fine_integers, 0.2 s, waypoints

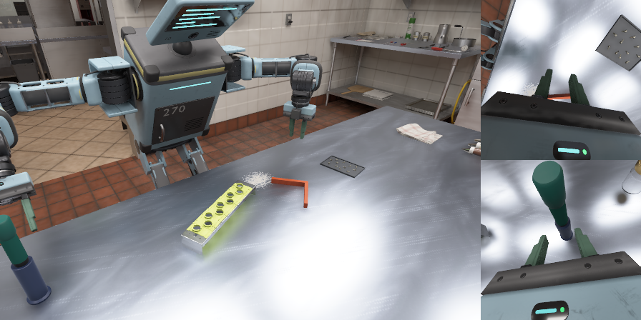R 476 -605 153, 71 0 -70, 0 -100 0, 52. L 451 299 133, 0 0 -100, 92 40 0, 33. Base. Camera 1144 -490 601, -70 52 -49, 60 80 0
47559,-60474,15324,28960,-6,12097,5221,45066,29946,13259,-17185,-26282,-10,3300,0,0,0

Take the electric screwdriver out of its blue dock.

48316,-60667,15325,28960,-4,12097,5221,45068,29945,13257,-17187,-26278,-5,3300,0,-20,0
